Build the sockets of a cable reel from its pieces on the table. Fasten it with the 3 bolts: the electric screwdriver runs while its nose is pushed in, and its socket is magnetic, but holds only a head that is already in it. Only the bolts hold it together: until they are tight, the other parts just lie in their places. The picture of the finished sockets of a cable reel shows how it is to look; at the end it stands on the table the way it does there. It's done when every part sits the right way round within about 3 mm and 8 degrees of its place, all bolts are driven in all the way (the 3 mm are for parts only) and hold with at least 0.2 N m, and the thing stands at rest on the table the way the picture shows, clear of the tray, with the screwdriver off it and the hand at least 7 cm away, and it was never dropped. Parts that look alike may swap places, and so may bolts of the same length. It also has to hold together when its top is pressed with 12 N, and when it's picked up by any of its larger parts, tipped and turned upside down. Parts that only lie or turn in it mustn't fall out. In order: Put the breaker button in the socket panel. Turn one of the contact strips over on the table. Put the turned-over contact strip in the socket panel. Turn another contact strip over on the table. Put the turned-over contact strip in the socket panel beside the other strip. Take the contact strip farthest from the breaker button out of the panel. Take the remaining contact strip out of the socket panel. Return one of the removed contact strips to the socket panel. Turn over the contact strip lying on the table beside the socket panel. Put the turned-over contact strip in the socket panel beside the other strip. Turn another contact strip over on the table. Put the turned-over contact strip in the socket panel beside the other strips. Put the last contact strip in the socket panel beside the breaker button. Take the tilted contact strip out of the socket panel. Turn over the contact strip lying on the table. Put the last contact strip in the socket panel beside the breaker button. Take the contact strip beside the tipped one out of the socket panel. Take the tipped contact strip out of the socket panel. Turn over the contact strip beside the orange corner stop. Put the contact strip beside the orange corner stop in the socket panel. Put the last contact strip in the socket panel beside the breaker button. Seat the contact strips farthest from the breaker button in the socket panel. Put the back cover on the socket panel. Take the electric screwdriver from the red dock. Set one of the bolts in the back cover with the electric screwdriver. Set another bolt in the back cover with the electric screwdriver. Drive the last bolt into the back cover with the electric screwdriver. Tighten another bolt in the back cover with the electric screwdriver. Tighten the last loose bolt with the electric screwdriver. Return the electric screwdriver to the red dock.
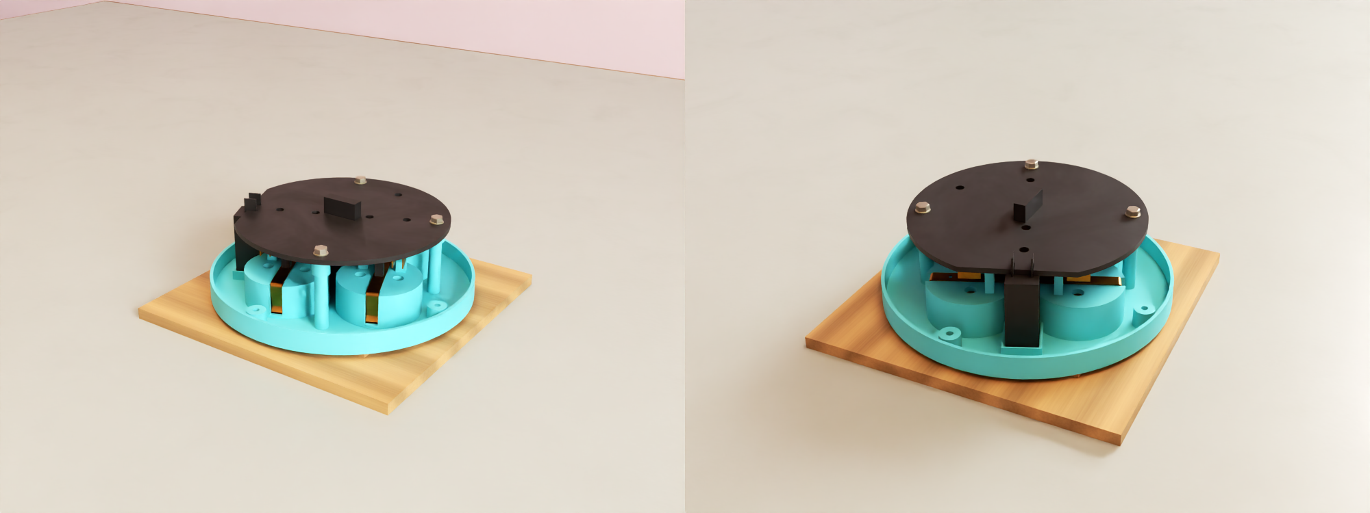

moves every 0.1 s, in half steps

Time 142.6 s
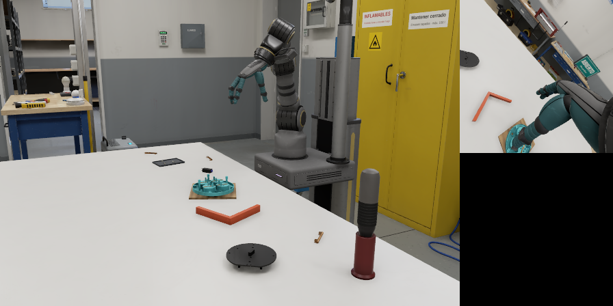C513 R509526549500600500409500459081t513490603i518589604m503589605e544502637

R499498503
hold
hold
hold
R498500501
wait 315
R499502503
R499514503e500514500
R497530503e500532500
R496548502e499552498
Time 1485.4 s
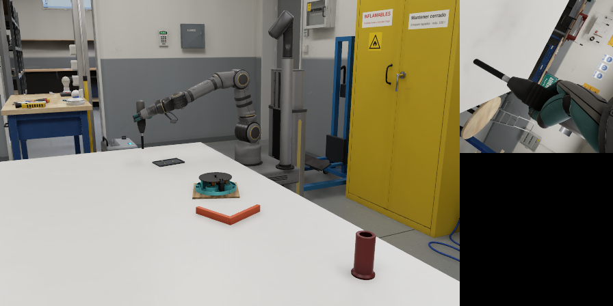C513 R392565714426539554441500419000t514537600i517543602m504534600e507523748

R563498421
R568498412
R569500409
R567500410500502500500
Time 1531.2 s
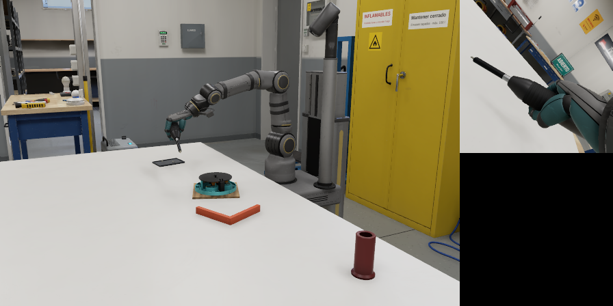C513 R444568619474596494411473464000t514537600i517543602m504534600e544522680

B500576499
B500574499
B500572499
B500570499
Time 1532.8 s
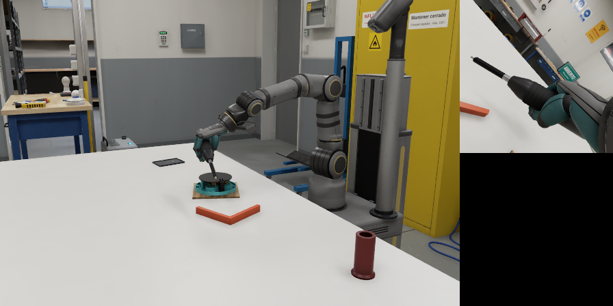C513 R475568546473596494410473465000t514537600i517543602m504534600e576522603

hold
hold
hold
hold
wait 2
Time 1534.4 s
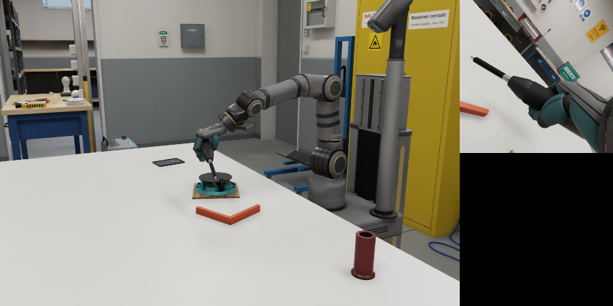C513 R475568546473596494410473465000t514537600i517543602m504534600e576522603

R502490510507504497500
R505482522517508495500
R511470537530514490500
R515462552542520487500
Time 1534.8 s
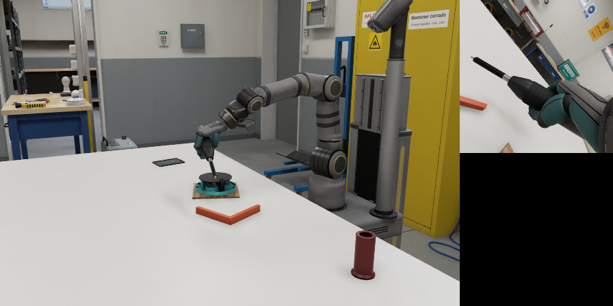C513 R475567549476597502409478466000t514537600i517543602m504534600e576522603

R517456564550526486500
R516454571556528484500
R515450574560530482500
R514448576562530481500
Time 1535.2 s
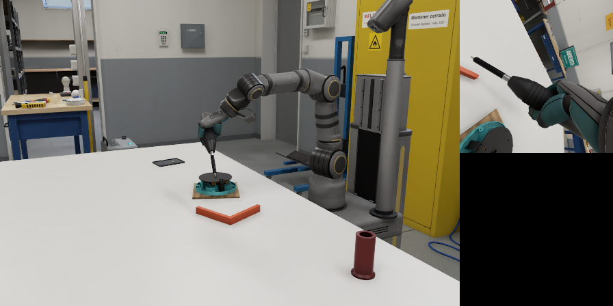C513 R478559562486593534403494476000t514538600i517543602m504534600e574522600

R517450575562532481500
R519454574562530481500
R520456572562530481500
R519462568562530481500
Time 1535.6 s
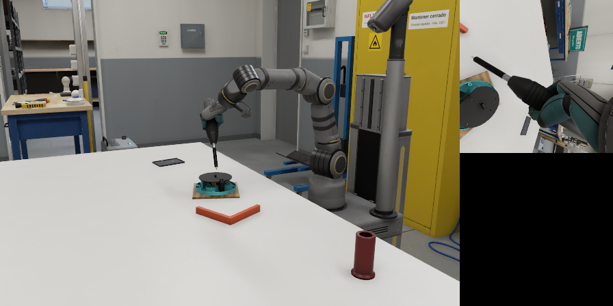C513 R482551575503576565401509494000t514538600i517543602m504534600e568524595

R514486557556528484500
R509514544546524486500
R504530526533516491500
R502532514519510494500t505528482i499479488m500497499
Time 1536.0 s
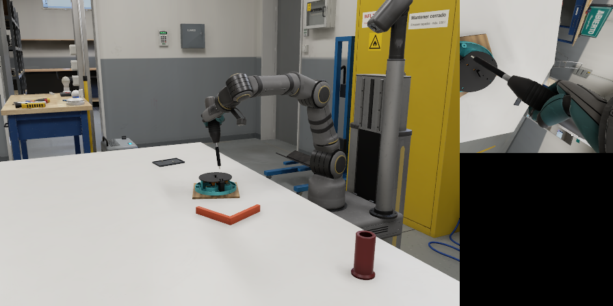C513 R484551584519554582402517511000t514538600i517543602m504534600e564526591

R500520504
R499510503
hold
hold
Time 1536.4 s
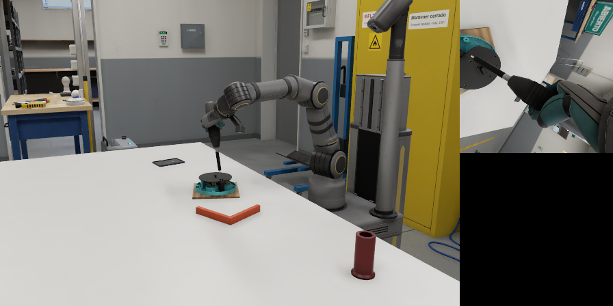C513 R484554584521551584402517514000t514538600i517543602m504533600e563527590

Rm500497498
hold
hold
hold
hold
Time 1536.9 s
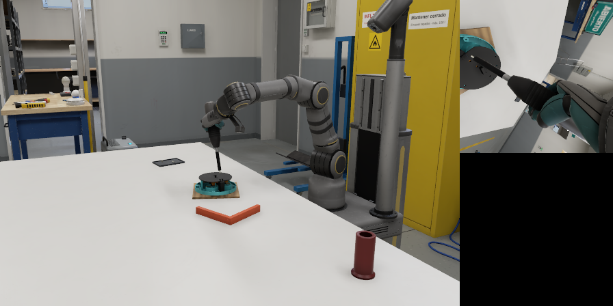C513 R484554584521551584402517514000t514538600i517543602m504533600e563527590

Ri499478487
hold
hold
hold
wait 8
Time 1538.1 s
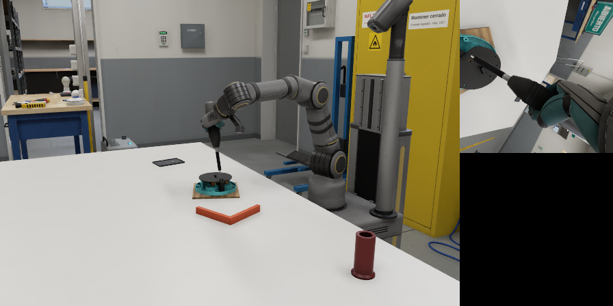C513 R484554584521551584402517514000t514538600i517543602m504533600e563527590

hold
hold
hold
hold
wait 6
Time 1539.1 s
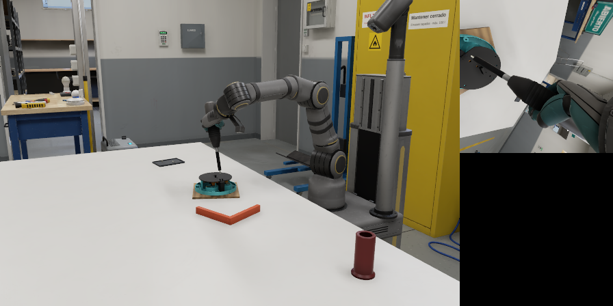C513 R484554584521551584402517514000t514538600i517543602m504533600e563527590

Rm500498499
hold
hold
Rt505528483
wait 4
R498498501
R486500503503500503500
R474502506506500504500
R459506510509500507500
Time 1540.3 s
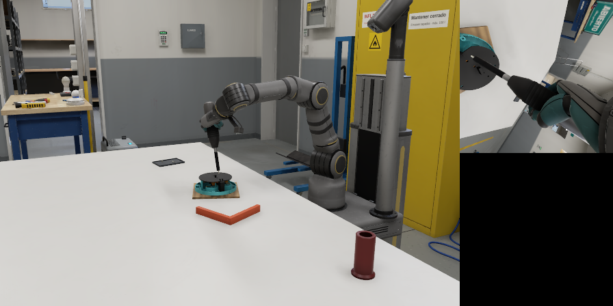C513 R483554585520550584402516514000t514537601i517543602m504533600e562527590

R451508513512498508500
R450510516512498508500
R455510516512498508500
R466512516
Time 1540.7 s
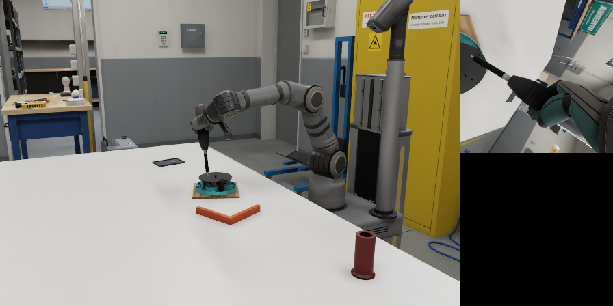C513 R475555587518544588402511515000t514537601i517543602m504533600e557529587

R477514513504500505500
R489510509
hold
hold
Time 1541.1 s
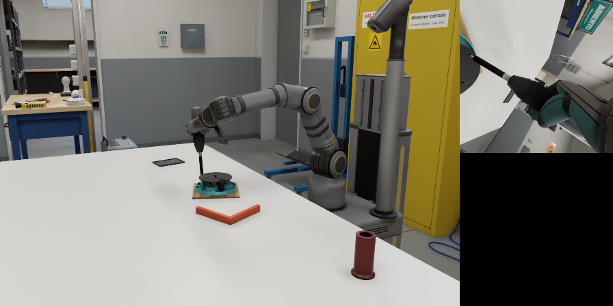C513 R472557589517542589401508515000t514537601i517543602m504533600e556530587

hold
hold
hold
hold
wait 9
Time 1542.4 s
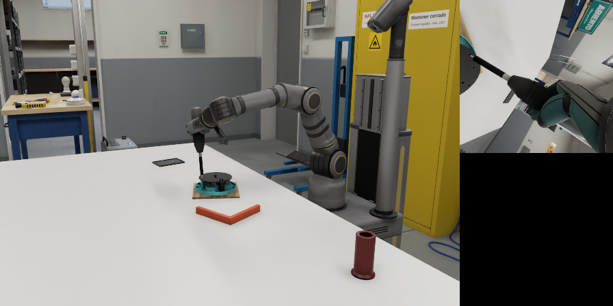C513 R472557589517543589401508515000t514537601i517543602m504533600e556530587

hold
hold
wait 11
R498498501
hold
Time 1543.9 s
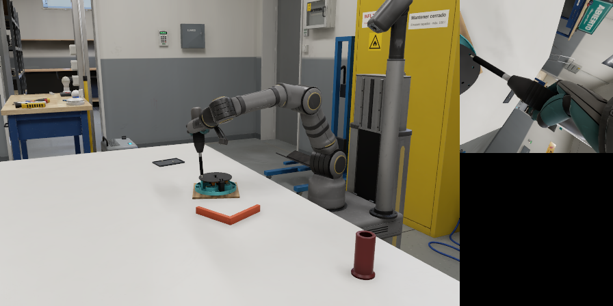C513 R472557589517543589401508515000t514537601i517543602m504533600e556530587

hold
R498500501i499478486
hold
R497502499
Ri499478487
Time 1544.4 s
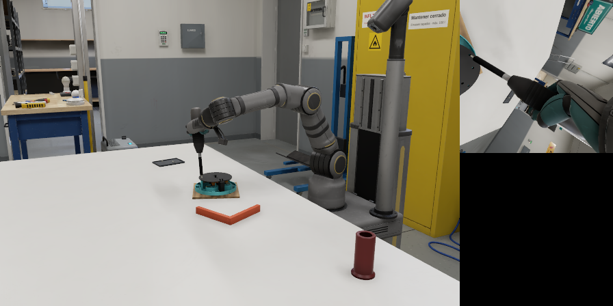C513 R471558589517542589401508515000t514537601i517543602m504533600e556530586

R500502500
R500502500
R500502500
R500502500
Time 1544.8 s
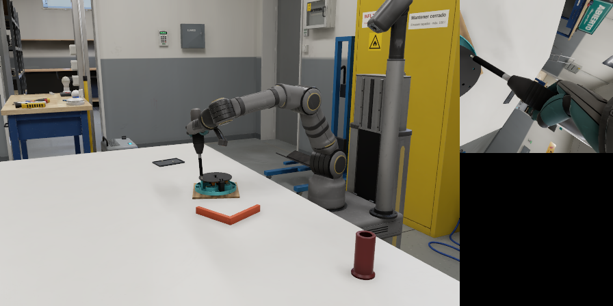C513 R471559588517542589401508515000t514537601i517543602m504533600e556531586

R500502500
R500502500
R498498501
hold
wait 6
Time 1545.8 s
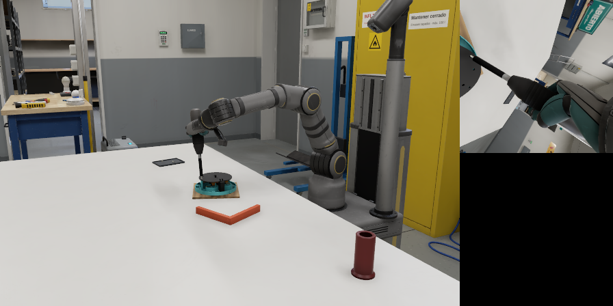C513 R471559588517543589401508515000t514537601i517543602m504533600e556531586

hold
Ri499478486
hold
hold
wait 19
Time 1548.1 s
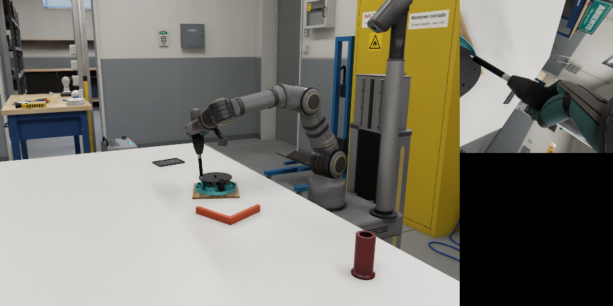C513 R471559588517543589401508515000t513537601i517543602m504533600e556531586

hold
R500496500
R501494502
R503494501
hold
R501498502
hold
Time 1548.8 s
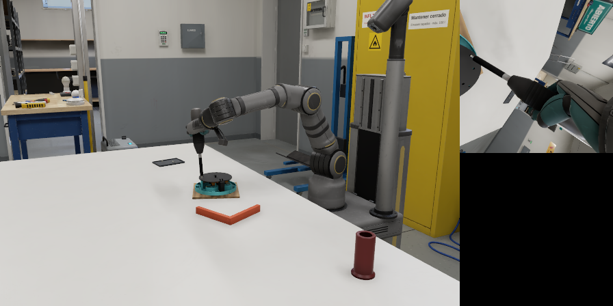C513 R472558589517543589401508515000t514537601i517543602m504533600e556530586

R499500503
hold
hold
R498500501
R500502500
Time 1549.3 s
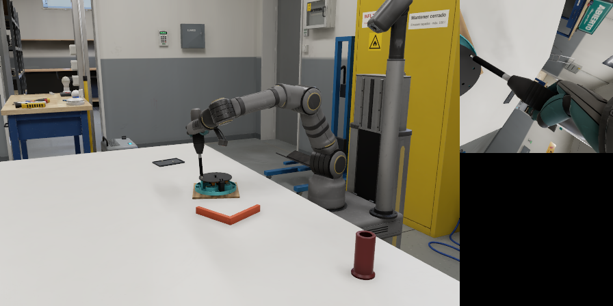C513 R471559589517542589401508515000t514537601i517543602m504533600e556530586

hold
R500502500
R500502500
hold
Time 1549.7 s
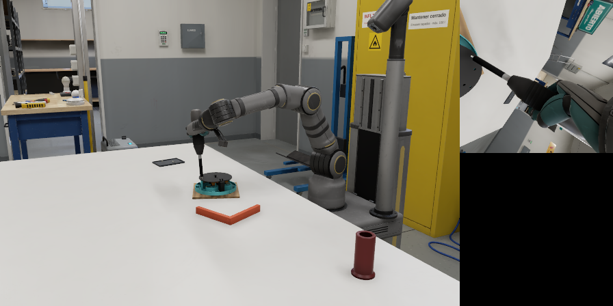C513 R471559589517543589401508515000t513537601i517543602m504533600e556530586

R498502501
hold
R500502500
hold
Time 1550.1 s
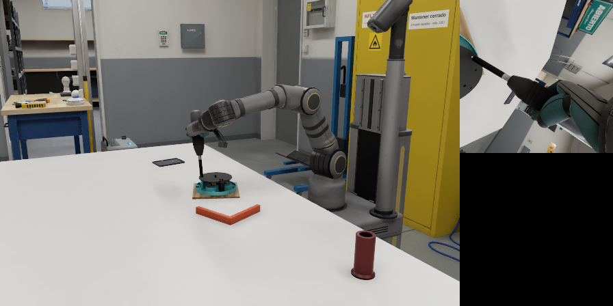C513 R471560589517543589401508515000t513537601i517543602m504533600e556531586

hold
R498498501
hold
hold
hold
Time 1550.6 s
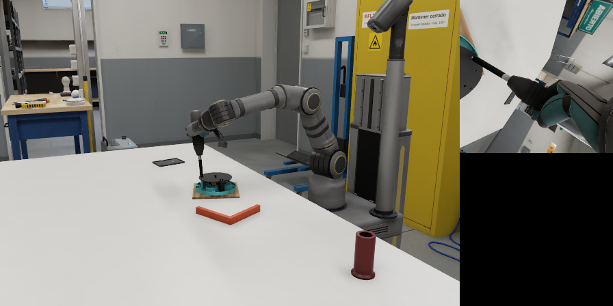C513 R471560589517543589401508515000t513537601i517543602m504533600e556531586

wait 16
Rt505528482
hold
hold
hold
hold
hold
hold
hold
hold
hold
hold
hold
hold
R500496500
hold
R503494501
R503496503
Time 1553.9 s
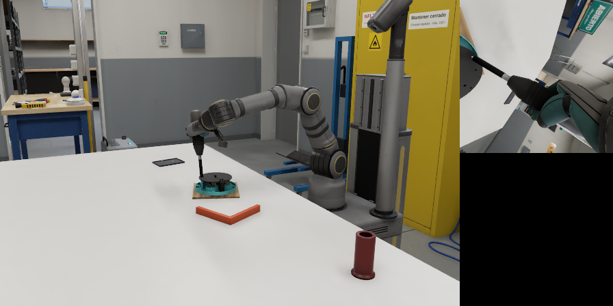C513 R471560589517543589401508515000t513537601i517543602m504533600e556531586

hold
hold
R499500503
R501504502
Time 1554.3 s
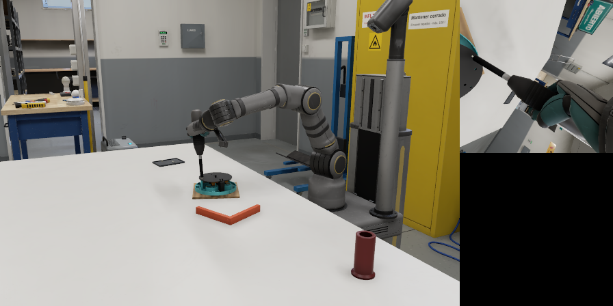C513 R472560589517543589401508515000t513537601i517543602m504533600e556530587

R501506502
R500508500
R499508498
R499510498
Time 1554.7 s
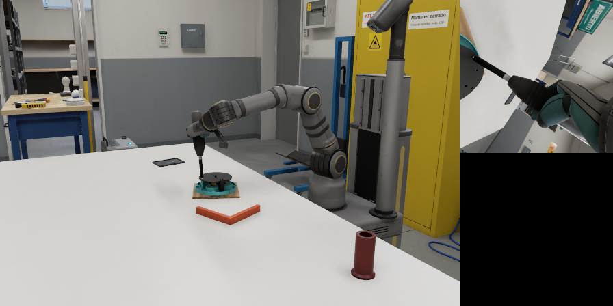C513 R472560589517543589401508515000t513538601i517543602m504533600e556530587

hold
hold
R501504497503500501500
R502504495505500502500
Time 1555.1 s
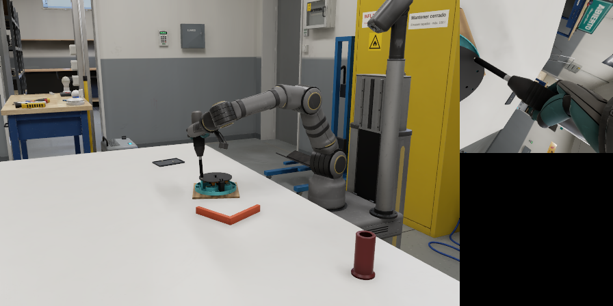C513 R472561589517543589401507515000t513538601i517543602m504533600e556530587

R505504491509500505500
R509504490511500506500
R508502488511500506500
R508502488511500506500
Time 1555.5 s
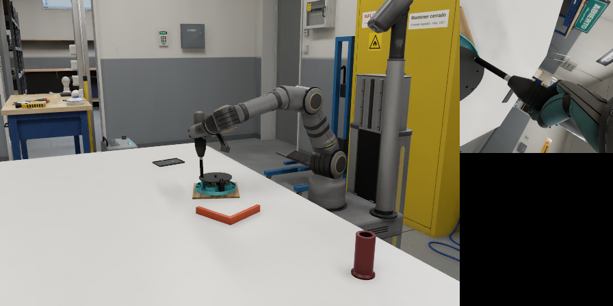C513 R473560587515539591401503515000t513538601i517543602m504533600e557530586

R506502489510500504500
hold
hold
hold
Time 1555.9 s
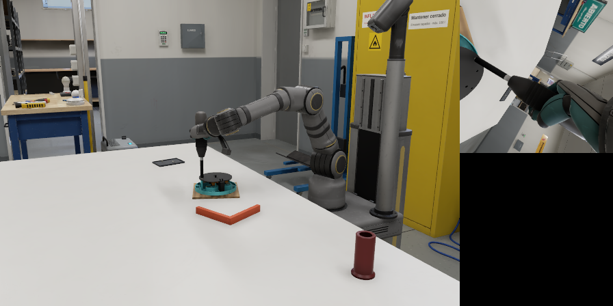C513 R474560586514537592401500515000t513538601i517543602m504533600e557530585

hold
hold
R498502501
R498498501
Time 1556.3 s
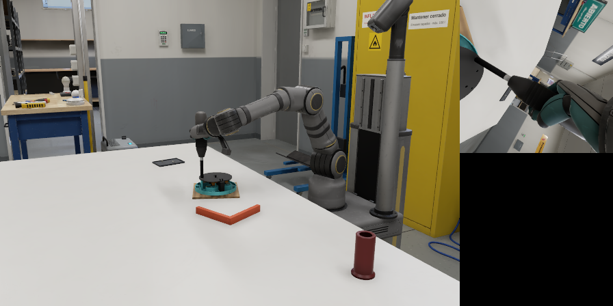C513 R474560586514536592401500515000t513538601i517543602m504533600e557530585

R498496501
R498496501
R498496501
hold
hold
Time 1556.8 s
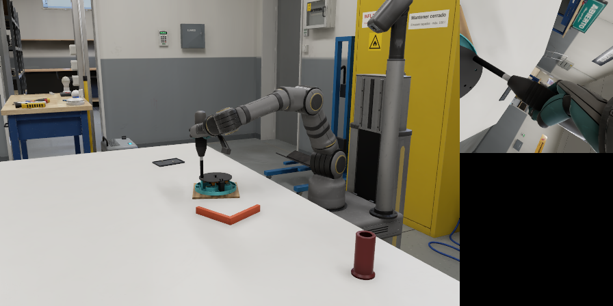C513 R474559586514536592401501515000t513538601i517543602m504533600e557531585

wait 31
Rt506528483
hold
hold
hold
hold
hold
R497498503497500499500
R494500507494500496500
R490502513489500494500m500499500
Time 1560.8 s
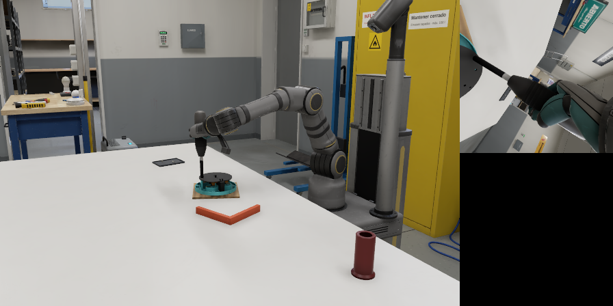C513 R474559586515536592401501515000t514537601i517543602m504533600e557531585

R487502516485500491500
R484504519482500488500
R483506522481500486500m500498499
R481506523479500485500
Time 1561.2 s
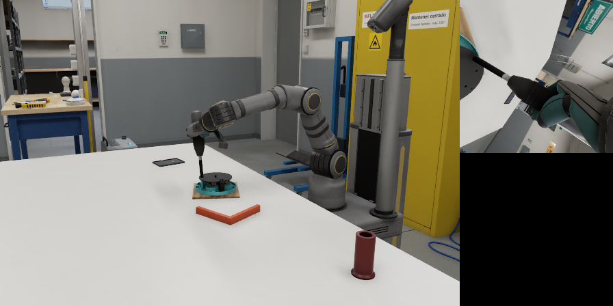C513 R471560589517543588402509515000t514537601i517543602m504533600e556531586

R479506524479500485500t506528482
R479508524479500485500
R481508523479498485500
R483510522480498487500
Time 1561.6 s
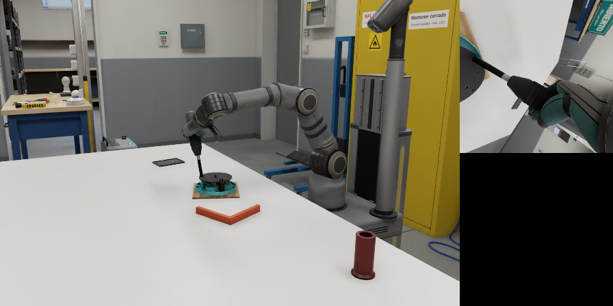C513 R468562592522552583403520513000t514537601i517543602m504533600e553531588

R485510521480500487500
R486508519483500490500
R490506513488500492500
R495504509491500495500
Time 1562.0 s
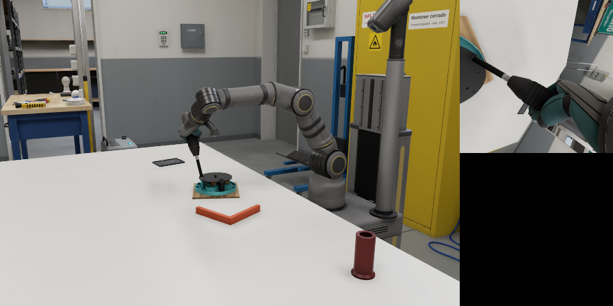C513 R466564595525558578405528510000t514537601i517543602m504533600e551532590

R498500505
R499496503
hold
R500490500
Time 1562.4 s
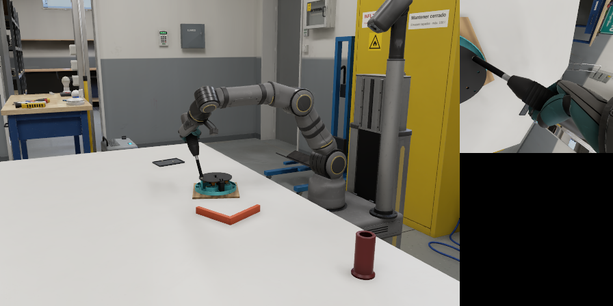C513 R466564596526559576405530510000t514537601i517543602m504533600e550532590

R498488501
R500484500
R501478502
R501474502
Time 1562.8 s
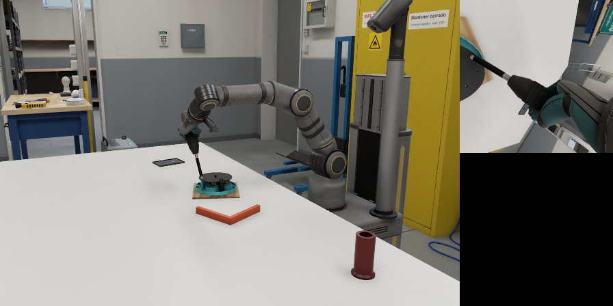C513 R466562596526559576405529510000t514537601i517543602m504533600e550532590

R501470502
R501474502
R501482502
hold
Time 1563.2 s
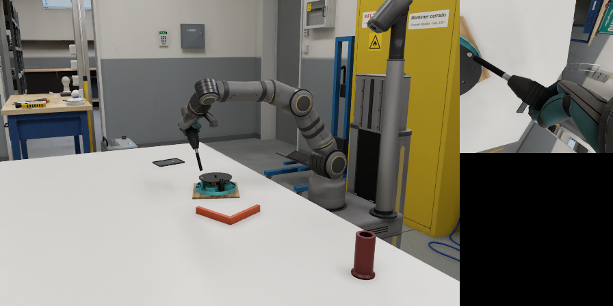C513 R466558596526559576405529510000t514537601i517543602m504533600e550532590

hold
hold
Rt505528483
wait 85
R500496500
R500486500497500503500
R499472498496500506500
